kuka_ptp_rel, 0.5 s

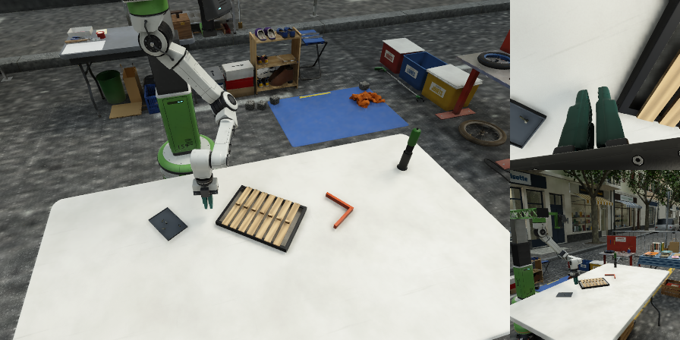R joints -78 40 94 94 -39 -83 -7, 743 77 64, 12 -2 -99, 19 98 0, 10. Torso joints 561. Base. Camera 1609 83 1032, -71 16 -68, 24 97 -3

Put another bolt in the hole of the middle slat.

PTP_REL {A1 3.35, A2 2.64, A3 5.20, A4 -2.27, A5 -12.45, A6 14.89, A7 34.75}
